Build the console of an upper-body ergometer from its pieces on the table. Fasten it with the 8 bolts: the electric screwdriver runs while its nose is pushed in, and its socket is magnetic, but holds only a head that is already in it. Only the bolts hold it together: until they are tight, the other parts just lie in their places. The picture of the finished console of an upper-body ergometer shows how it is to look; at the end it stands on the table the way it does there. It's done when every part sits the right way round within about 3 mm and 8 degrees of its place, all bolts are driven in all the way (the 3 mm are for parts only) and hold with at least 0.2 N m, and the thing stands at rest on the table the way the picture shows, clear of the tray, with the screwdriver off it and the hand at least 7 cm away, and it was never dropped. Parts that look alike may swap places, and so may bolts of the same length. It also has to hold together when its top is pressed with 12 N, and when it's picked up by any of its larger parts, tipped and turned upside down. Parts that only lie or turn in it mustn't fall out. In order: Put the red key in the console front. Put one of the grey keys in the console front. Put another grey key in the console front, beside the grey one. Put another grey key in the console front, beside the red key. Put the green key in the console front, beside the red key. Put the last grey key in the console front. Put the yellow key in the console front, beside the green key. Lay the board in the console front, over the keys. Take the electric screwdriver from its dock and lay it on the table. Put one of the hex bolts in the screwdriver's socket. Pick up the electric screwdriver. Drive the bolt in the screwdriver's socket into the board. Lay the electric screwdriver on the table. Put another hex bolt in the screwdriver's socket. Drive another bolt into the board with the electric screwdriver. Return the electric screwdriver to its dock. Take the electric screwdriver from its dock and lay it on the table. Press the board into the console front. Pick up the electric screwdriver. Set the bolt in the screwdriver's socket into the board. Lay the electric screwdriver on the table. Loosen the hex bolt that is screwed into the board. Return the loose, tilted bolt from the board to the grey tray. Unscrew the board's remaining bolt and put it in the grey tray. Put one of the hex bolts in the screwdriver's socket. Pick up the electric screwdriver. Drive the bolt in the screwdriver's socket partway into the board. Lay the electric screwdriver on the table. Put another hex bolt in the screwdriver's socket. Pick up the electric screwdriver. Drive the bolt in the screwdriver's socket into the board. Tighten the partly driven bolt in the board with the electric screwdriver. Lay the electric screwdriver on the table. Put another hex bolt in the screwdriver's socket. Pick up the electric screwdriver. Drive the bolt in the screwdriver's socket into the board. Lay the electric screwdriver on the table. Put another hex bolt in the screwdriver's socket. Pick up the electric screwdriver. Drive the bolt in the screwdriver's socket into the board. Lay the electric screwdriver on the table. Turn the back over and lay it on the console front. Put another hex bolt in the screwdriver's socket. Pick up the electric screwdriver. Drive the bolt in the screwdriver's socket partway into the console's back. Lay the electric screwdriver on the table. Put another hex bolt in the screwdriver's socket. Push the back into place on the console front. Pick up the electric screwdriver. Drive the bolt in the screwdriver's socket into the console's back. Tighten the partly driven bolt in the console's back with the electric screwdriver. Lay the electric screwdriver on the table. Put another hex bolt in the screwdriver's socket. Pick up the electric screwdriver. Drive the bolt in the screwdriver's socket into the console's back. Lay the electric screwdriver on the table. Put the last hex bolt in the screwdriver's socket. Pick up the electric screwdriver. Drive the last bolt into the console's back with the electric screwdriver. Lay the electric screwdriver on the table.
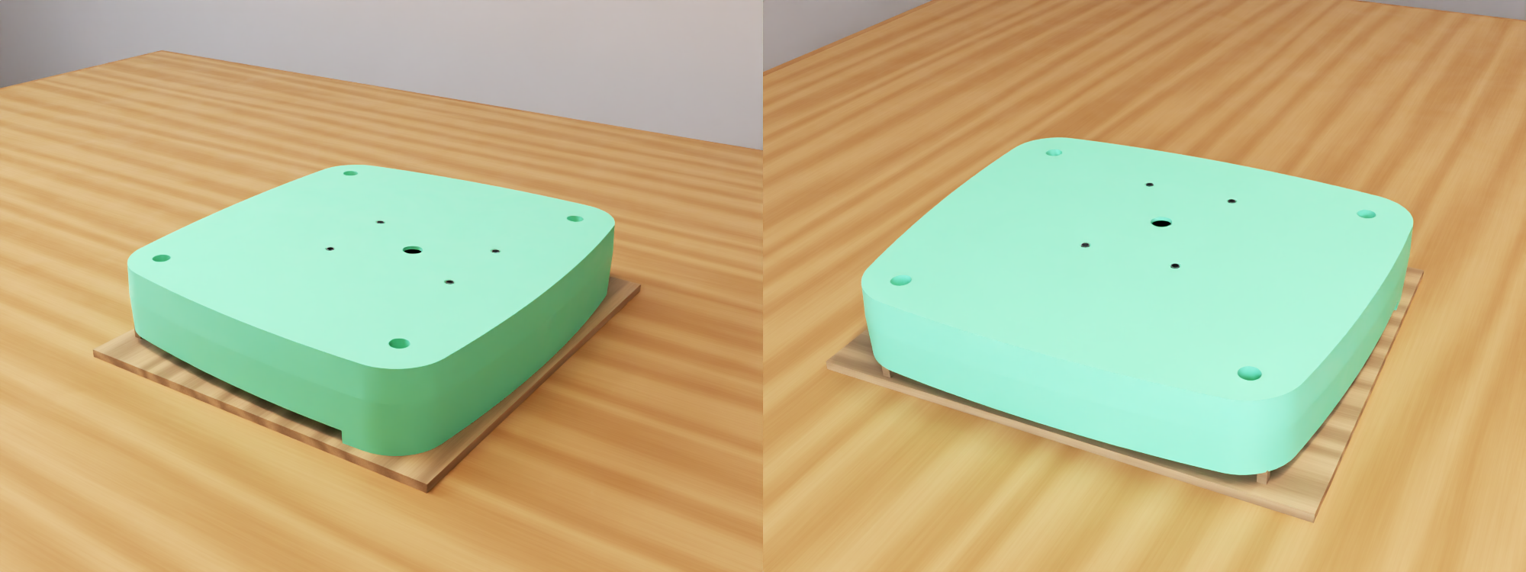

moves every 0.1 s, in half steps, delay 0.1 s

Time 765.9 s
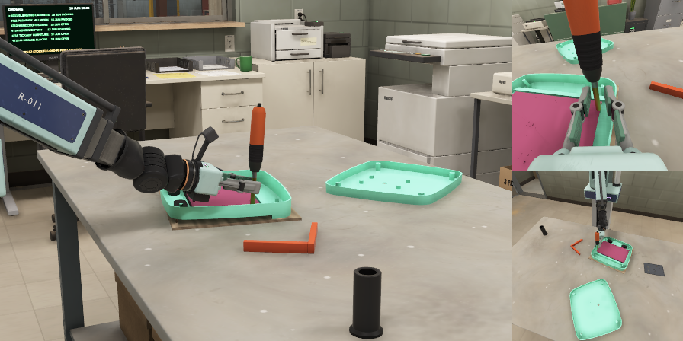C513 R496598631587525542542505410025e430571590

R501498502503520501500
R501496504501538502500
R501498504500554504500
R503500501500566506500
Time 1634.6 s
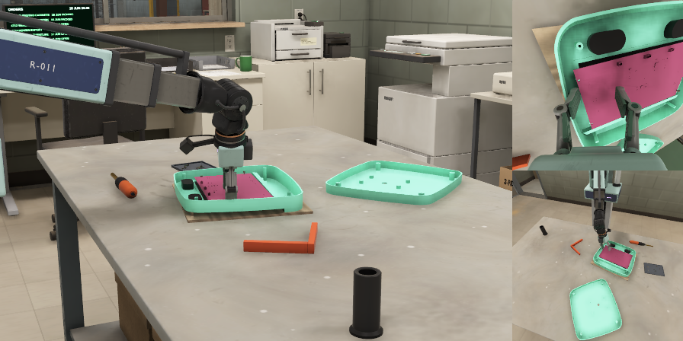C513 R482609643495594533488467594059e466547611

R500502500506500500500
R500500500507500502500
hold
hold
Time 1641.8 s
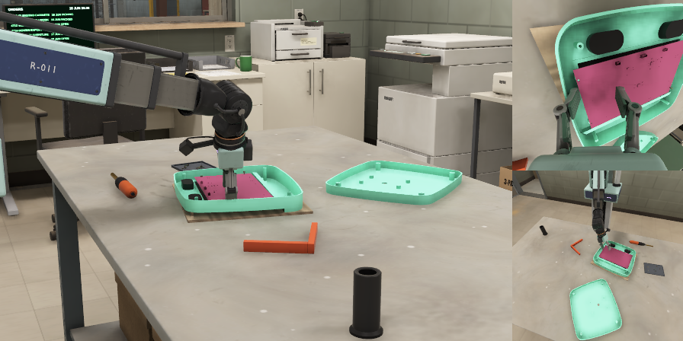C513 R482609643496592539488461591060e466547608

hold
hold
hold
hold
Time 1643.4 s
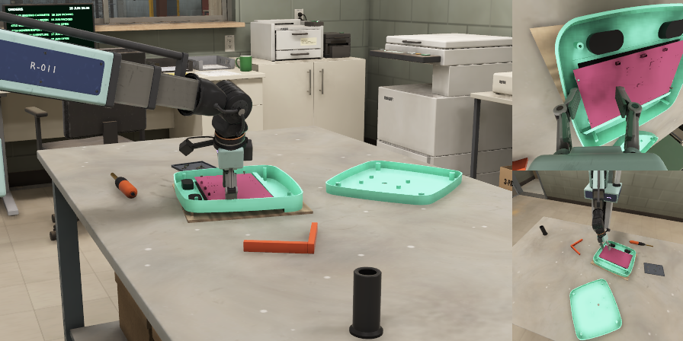C513 R482609643496592539488461591060e466547608

hold
hold
hold
hold
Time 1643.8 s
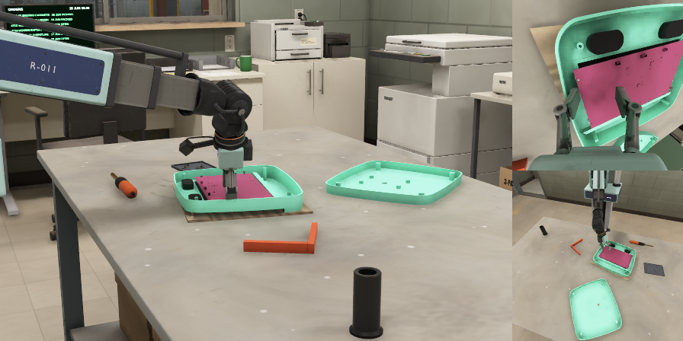C513 R482609643496592539488461591060e466547608

hold
hold
hold
hold
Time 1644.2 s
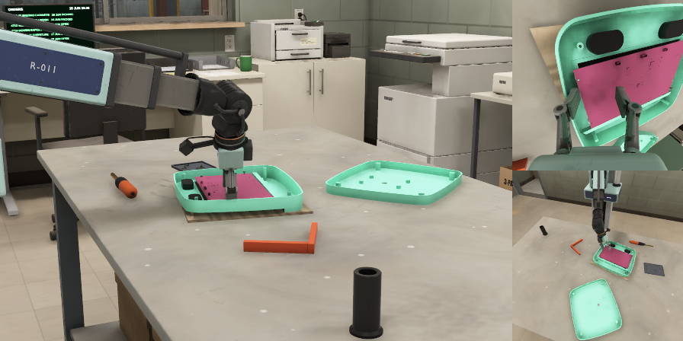C513 R482609643496592539488461591060e466547608

hold
hold
hold
hold
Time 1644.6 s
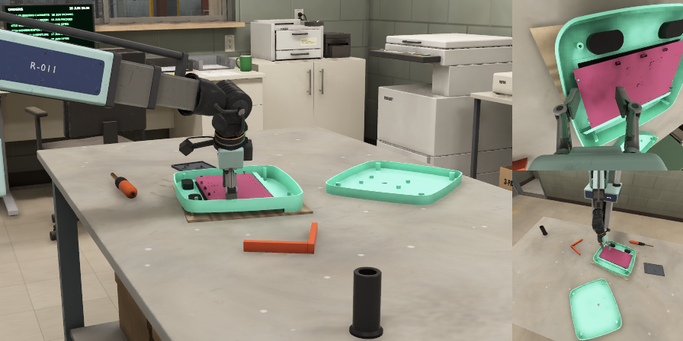C513 R482609643496592539488461591060e466547608

hold
hold
hold
hold
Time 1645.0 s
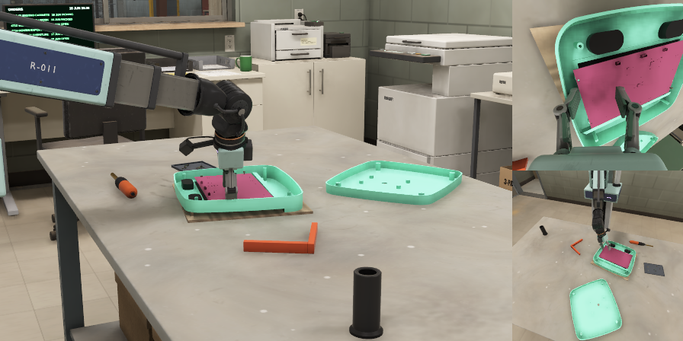C513 R482609643496592539488461591060e466547608

hold
hold
hold
hold
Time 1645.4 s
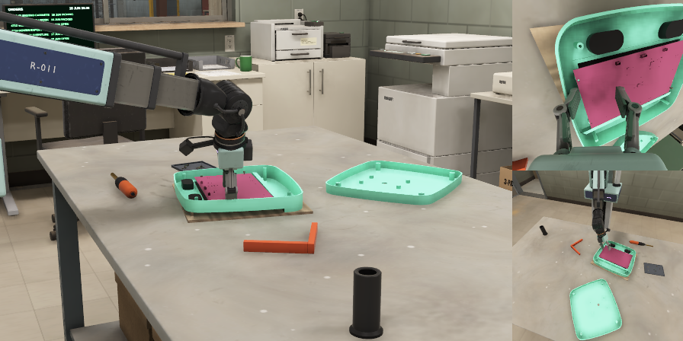C513 R482609643496592539488461591060e466547608

hold
hold
hold
hold
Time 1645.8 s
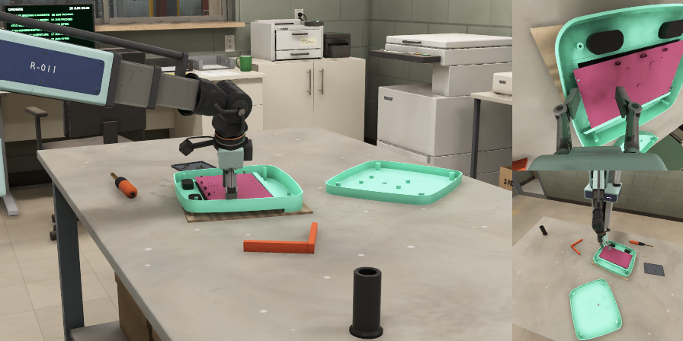C513 R482609643496592539488461591060e466547608

hold
hold
hold
hold
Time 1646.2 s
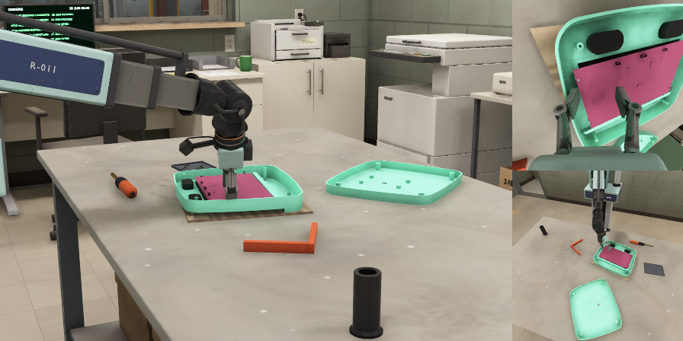C513 R482609643496592539488461591060e466547608

hold
hold
hold
R500498500505500502500
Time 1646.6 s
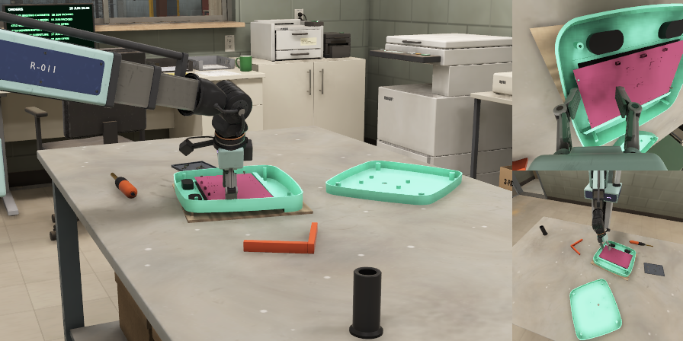C513 R482609643496592539488461591060e466547608

hold
R500496500508500503500
R500496500508500503500
hold
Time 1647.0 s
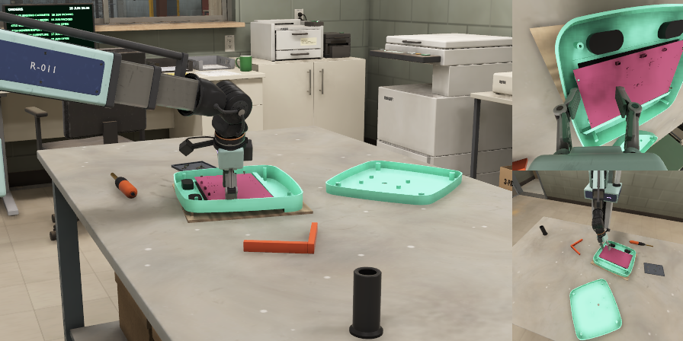C513 R482609643495592540488460591060e466548607

hold
hold
hold
hold
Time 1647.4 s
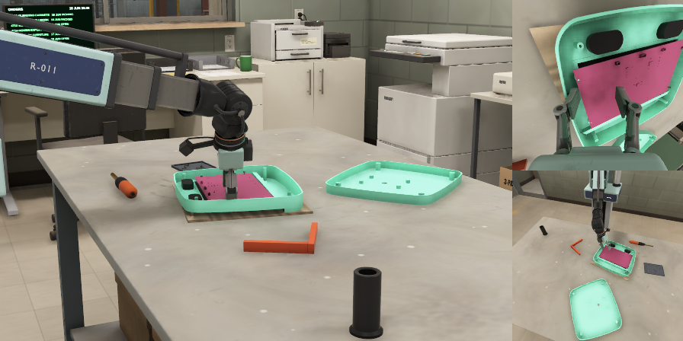C513 R482609643495591541488459590060e466548607

hold
hold
hold
hold
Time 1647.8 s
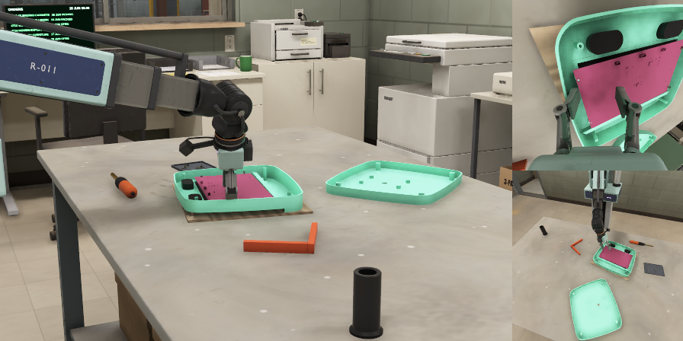C513 R482609643495591541488459590060e466548607

hold
hold
hold
hold
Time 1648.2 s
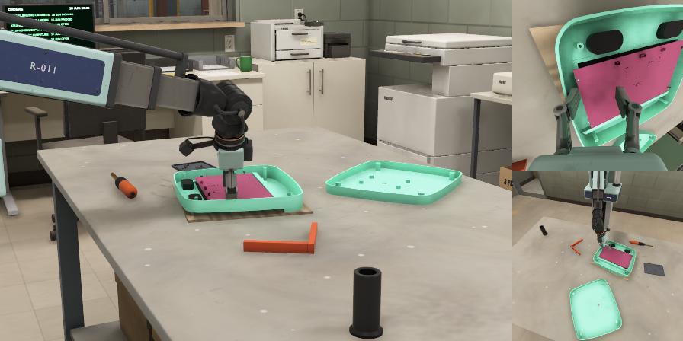C513 R482609643495591541488459590060e466548607

hold
R502496499508500503500
R502496499510500505500
hold
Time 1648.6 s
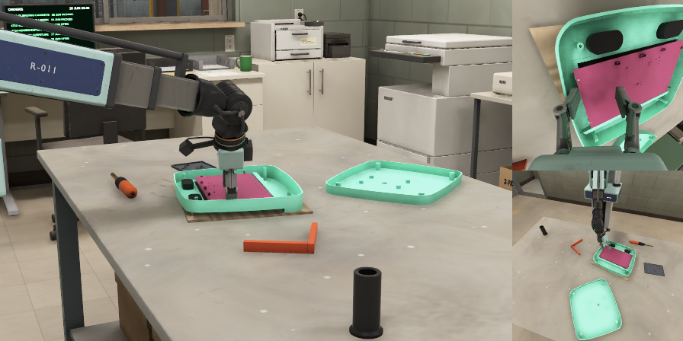C513 R482609643495591541488459590060e466548606

hold
hold
hold
hold
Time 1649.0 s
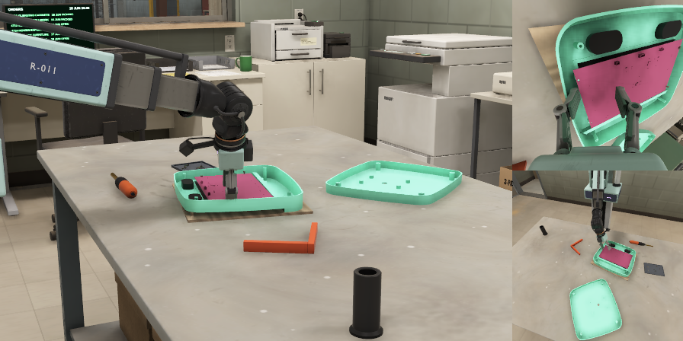C513 R482608643495590542488457590059e466548606

hold
hold
hold
hold
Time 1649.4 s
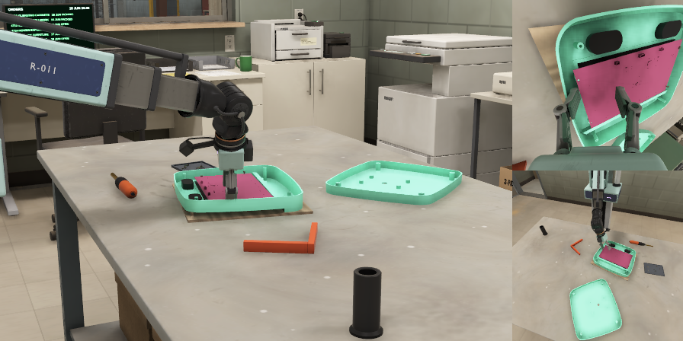C513 R482608643495590543488457590059e466548606

hold
hold
hold
R500498500508500503500
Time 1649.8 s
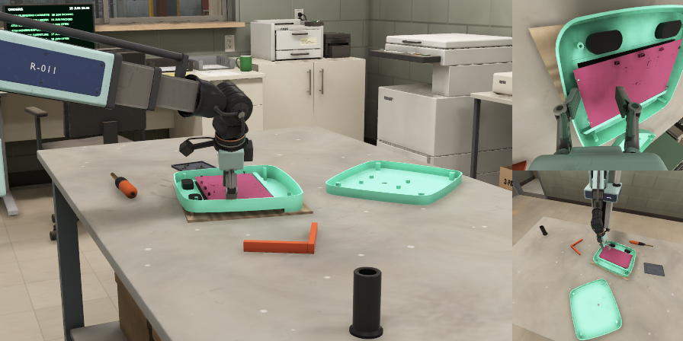C513 R482608643495590543488457590059e466548606

R500498500510500503500
R499498498512500504500
hold
hold
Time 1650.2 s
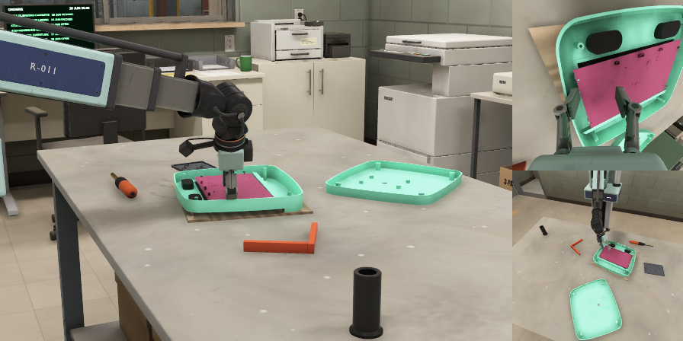C513 R482608643495590544488456589059e466548605

hold
hold
hold
hold
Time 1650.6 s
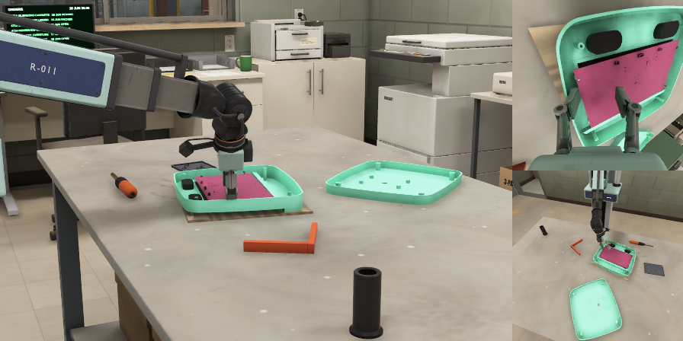C513 R482608643495589544488455589059e466548604

hold
hold
hold
hold
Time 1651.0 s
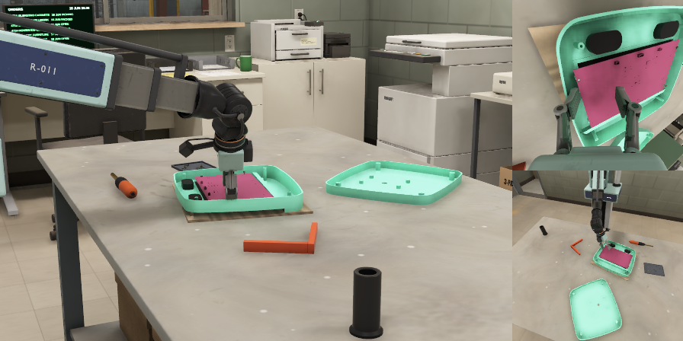C513 R482608643495589545488455589059e466548604

hold
hold
hold
hold
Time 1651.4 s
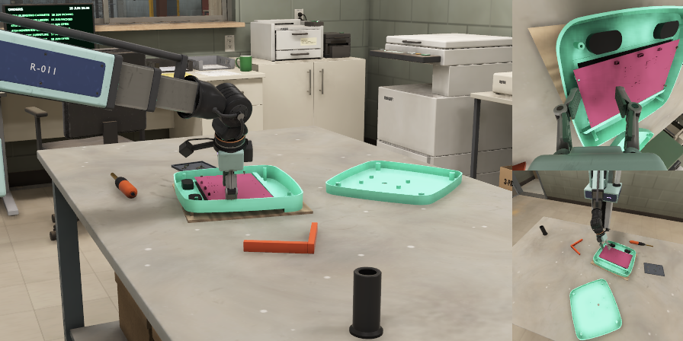C513 R482608643495589545488455589059e466548604

hold
hold
hold
hold
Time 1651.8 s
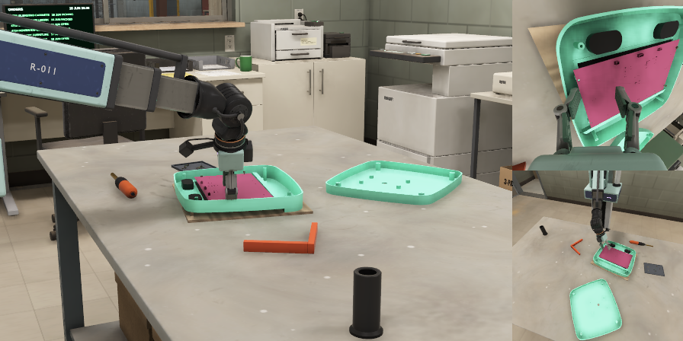C513 R482608643495589545488455589059e466548604

hold
hold
hold
hold
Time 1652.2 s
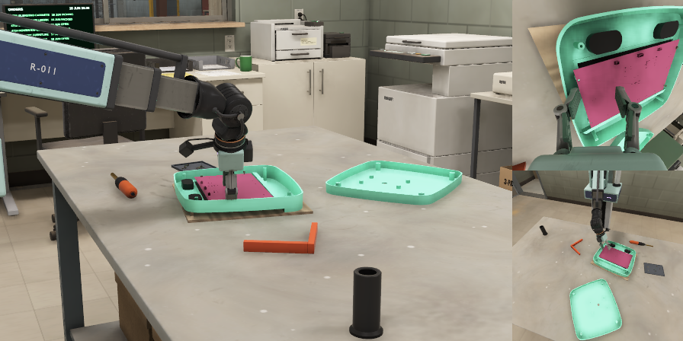C513 R482608643495589545488455588059e466548604

hold
hold
hold
hold
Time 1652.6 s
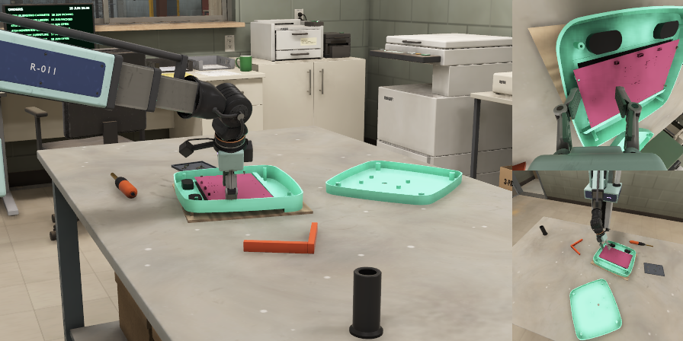C513 R482608643495589545488455588059e466548604

hold
hold
hold
hold
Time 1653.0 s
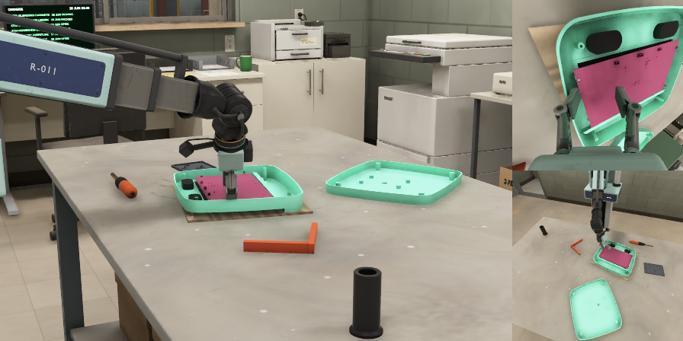C513 R482608643495589545488455588059e466548604

hold
hold
hold
hold
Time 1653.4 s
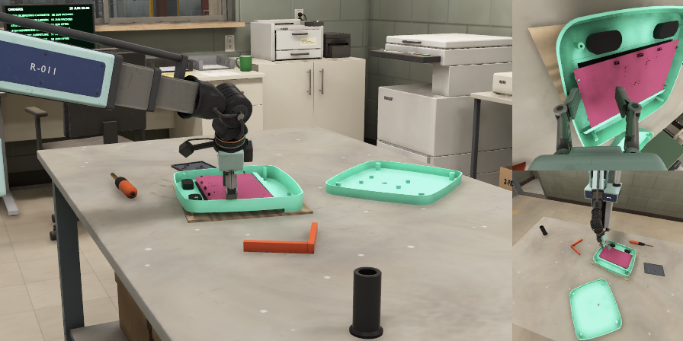C513 R482608643495589545488455588059e466548604

hold
hold
hold
hold
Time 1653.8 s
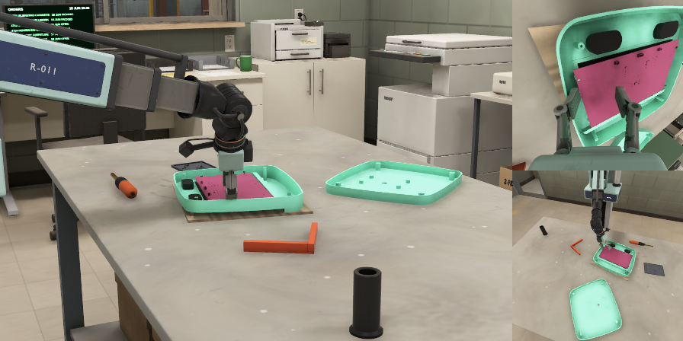C513 R482608643495589545488455588059e466548604

hold
hold
hold
hold
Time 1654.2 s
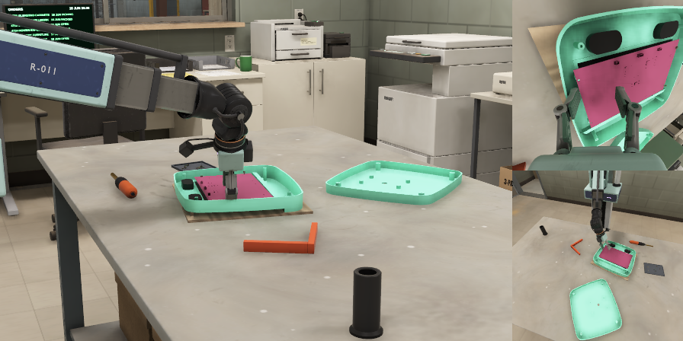C513 R482608643495589545488455588059e466548604

hold
hold
hold
hold
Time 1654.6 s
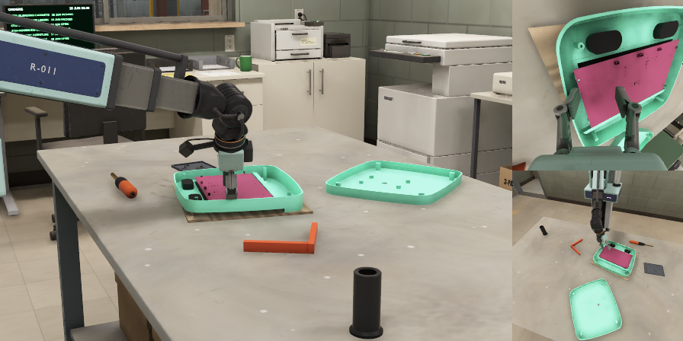C513 R482608643495589545488455588059e466548604

hold
hold
hold
hold
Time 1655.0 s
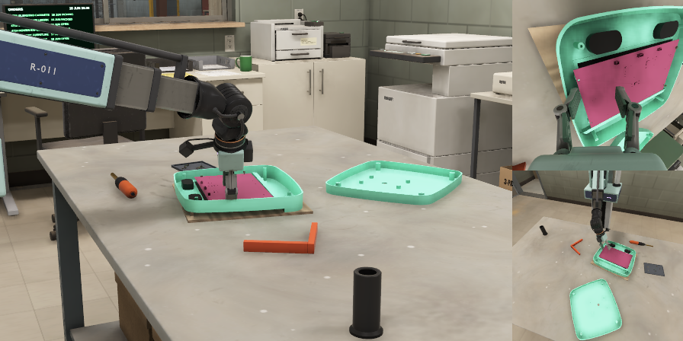C513 R482608643495589545488455588059e466548604

hold
hold
hold
hold
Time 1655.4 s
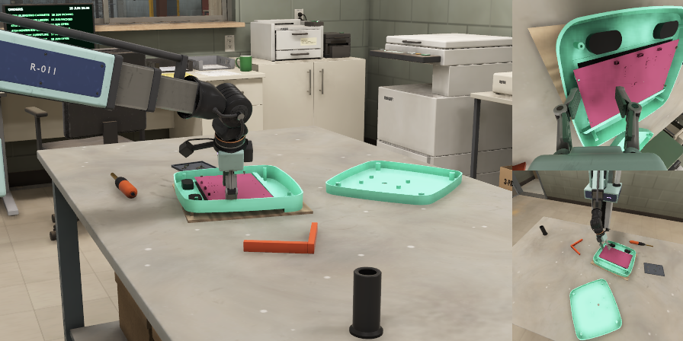C513 R482608643495589545488455588059e466548604

hold
hold
hold
hold
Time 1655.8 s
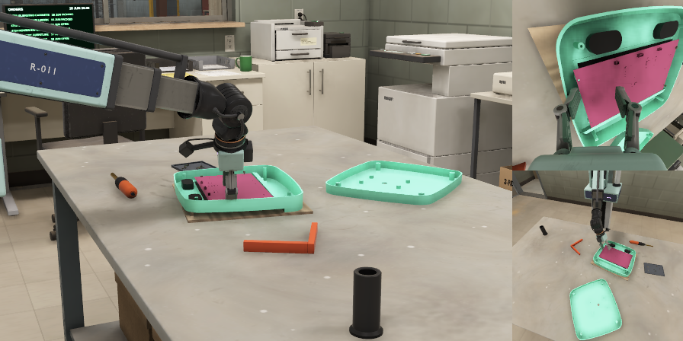C513 R482608643495589545488455588059e466548604

hold
hold
hold
hold
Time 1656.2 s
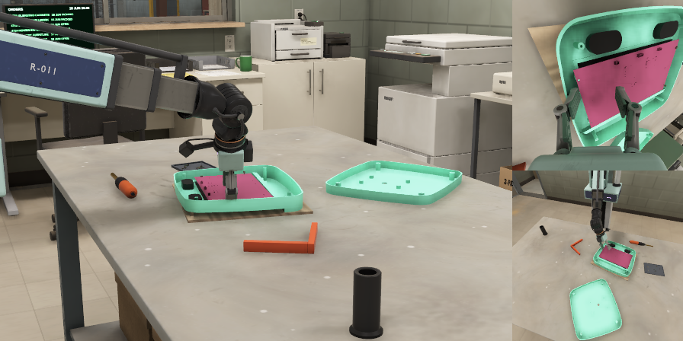C513 R482608643495589545488455588059e466548604

hold
hold
hold
hold
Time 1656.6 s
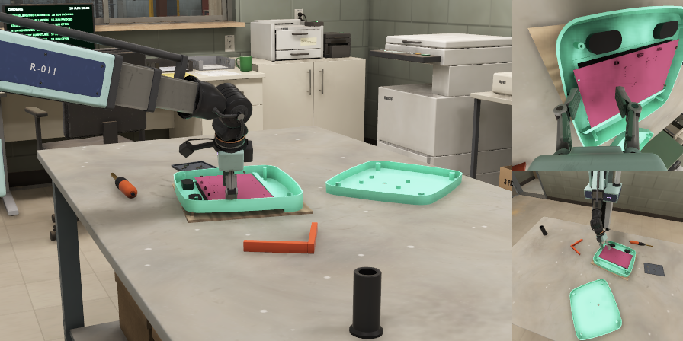C513 R482608643495589545488455588059e466548604

hold
hold
hold
hold
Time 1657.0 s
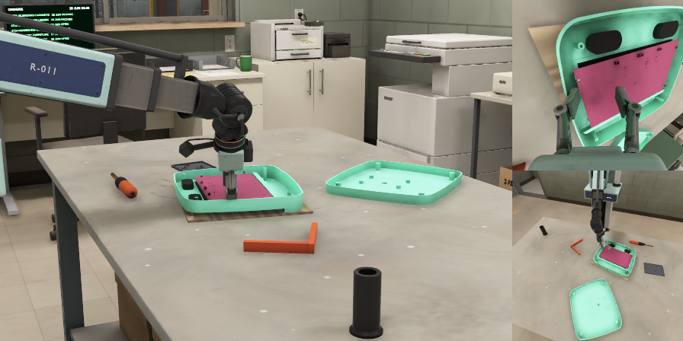C513 R482608643495589545488455588059e466548604

hold
hold
hold
hold
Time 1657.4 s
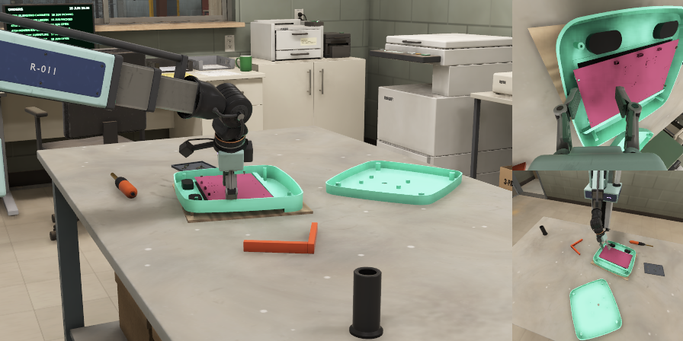C513 R482608643495589545488455588059e466548604

hold
hold
hold
hold
